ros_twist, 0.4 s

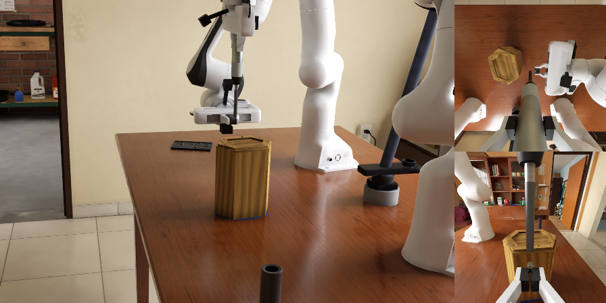R 426 -133 223, 0 100 -1, 100 0 0, 2. L 427 -105 440, 1 1 -100, 0 -100 -1, 31. Camera 859 1435 626, -25 -92 -29, -97 25 3

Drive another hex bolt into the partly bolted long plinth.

right_twist: {linear: {x: 0.000, y: 0.007, z: -0.002}, angular: {x: -0.05, y: -0.01, z: 0.00}}
right_gripper: {position: 0.004}
left_twist: {linear: {x: 0.000, y: 0.000, z: 0.000}, angular: {x: 0.00, y: 0.00, z: 0.00}}
left_gripper: {position: 0.022}
